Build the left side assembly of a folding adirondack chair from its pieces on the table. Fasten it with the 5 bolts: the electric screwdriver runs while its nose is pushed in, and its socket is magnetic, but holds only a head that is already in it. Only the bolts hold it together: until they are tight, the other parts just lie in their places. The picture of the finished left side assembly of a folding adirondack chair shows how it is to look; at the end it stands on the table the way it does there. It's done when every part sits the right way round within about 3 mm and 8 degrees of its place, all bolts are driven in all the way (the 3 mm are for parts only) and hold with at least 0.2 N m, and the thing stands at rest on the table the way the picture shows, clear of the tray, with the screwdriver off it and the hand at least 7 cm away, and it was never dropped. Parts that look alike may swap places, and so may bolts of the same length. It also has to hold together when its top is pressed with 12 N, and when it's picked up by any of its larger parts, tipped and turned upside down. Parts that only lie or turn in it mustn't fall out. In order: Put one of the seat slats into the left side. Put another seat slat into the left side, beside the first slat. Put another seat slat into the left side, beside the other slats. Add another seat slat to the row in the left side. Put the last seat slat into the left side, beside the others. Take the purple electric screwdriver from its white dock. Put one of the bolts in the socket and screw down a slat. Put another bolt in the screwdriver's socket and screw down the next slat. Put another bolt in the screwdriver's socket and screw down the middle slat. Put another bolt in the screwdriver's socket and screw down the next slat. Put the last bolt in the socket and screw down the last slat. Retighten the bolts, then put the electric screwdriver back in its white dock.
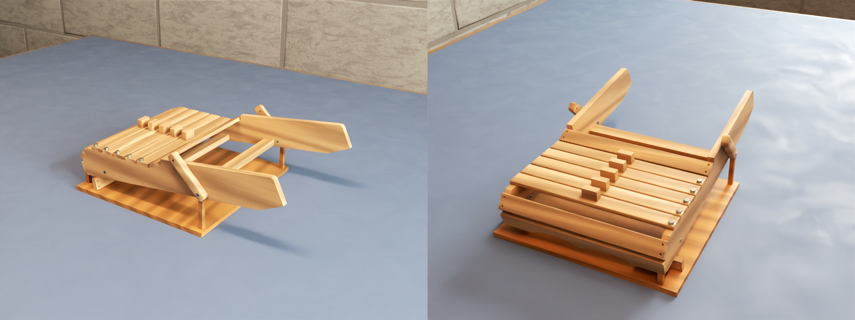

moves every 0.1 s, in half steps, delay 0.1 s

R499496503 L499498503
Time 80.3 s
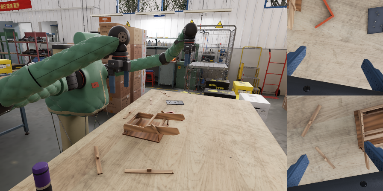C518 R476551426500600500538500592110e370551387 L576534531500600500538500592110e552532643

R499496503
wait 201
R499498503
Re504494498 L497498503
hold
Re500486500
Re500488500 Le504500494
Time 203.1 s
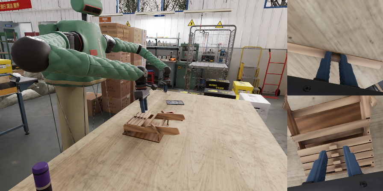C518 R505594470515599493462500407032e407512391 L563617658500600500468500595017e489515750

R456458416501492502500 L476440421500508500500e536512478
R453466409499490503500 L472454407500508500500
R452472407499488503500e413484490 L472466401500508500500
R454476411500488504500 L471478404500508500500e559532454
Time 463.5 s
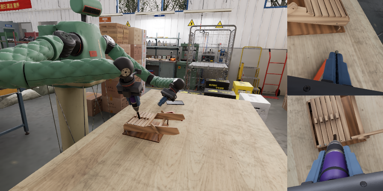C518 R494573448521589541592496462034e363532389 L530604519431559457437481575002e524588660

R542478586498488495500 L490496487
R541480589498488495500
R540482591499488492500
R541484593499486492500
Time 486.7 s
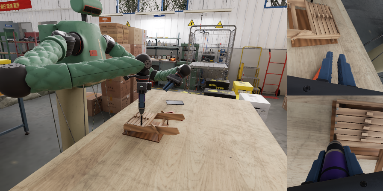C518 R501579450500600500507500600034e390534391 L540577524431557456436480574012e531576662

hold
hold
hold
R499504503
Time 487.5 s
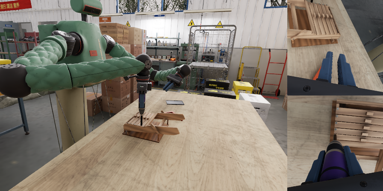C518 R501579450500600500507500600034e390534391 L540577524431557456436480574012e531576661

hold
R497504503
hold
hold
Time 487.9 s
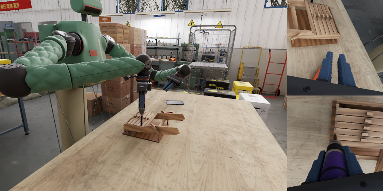C518 R501579450500600500507500600034e390534391 L540577524431557456436480574012e531576661

hold
hold
hold
R499504503
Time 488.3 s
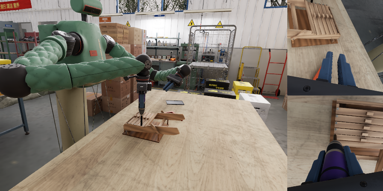C518 R501579450500600500507500600034e390534391 L540577524431557456436480574012e531576661

hold
hold
hold
hold
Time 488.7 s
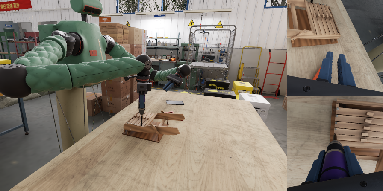C518 R501579450500600500507500600034e390534391 L540577524431557456436480574012e531576661

hold
hold
hold
hold
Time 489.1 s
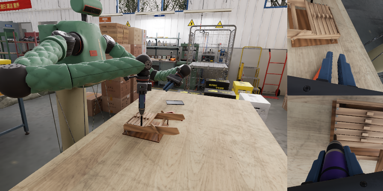C518 R501579450500600500507500600034e390534391 L540577524431557456436480574012e531576661

R497504503
hold
hold
hold
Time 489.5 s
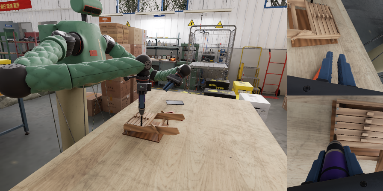C518 R501580450500600500507500600034e390534391 L540577524431557456436480574012e531576661

R499504503
hold
hold
hold
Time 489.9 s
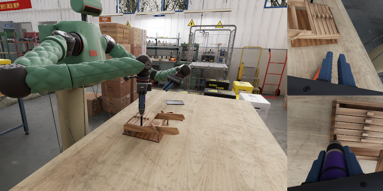C518 R501580450500600500507500600034e390534391 L540577524431557456436480574012e531576661

hold
hold
hold
hold
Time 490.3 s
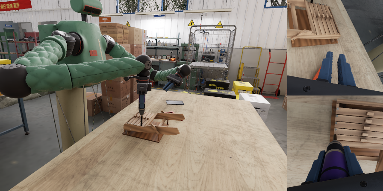C518 R501580450500600500507500600034e390534391 L540577524431557456436480574012e531576661

hold
R497504503
hold
hold
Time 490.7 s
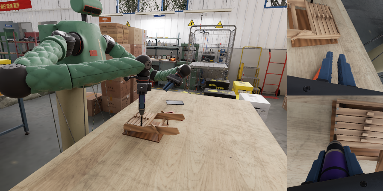C518 R501580450500600500507500600034e390534391 L540577524431557456436480574012e531576661

R499504503
hold
hold
hold
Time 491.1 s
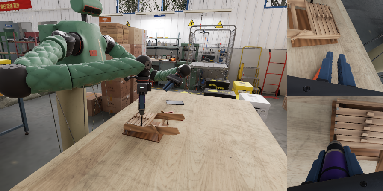C518 R501580450500600500507500600034e390534391 L540577524431557456436480574012e531576661

hold
hold
hold
hold
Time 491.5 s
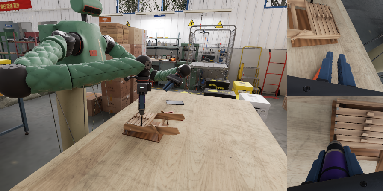C518 R501580450500600500507500600034e390534391 L540577524431557456436480574012e531576661

hold
hold
hold
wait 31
R496498502
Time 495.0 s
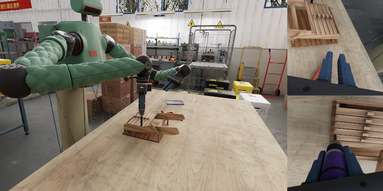C518 R501580450500600500507500600034e390534391 L540577524431557456436480574012e531576661

R494492501
R485490496502500495500
R477494493505500487500
R470498487511500480500
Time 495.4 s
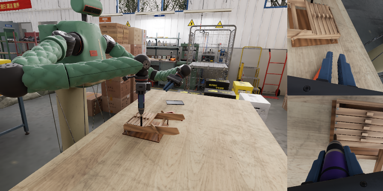C518 R500579450504600502507498600034e387533390 L540577524431557456436480574012e531576661

R466498487512500477500
R465502485513500475500
R468504486512500473500
R472504486513500475500
